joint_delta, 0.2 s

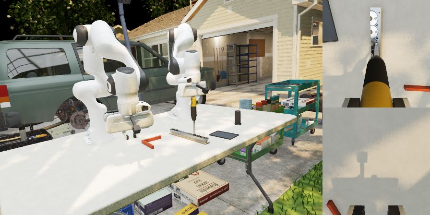R joints -5 13 -3 128 2 47 5, 570 -432 160, -13 4 -99, -26 -97 0, 24. L joints 18 6 18 130 -1 42 37, 491 35 225, 2 -5 -100, -1 -100 5, 33. Camera 1389 -882 447, -78 60 -19, 62 78 -8

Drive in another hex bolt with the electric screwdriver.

L498499500501505496494467
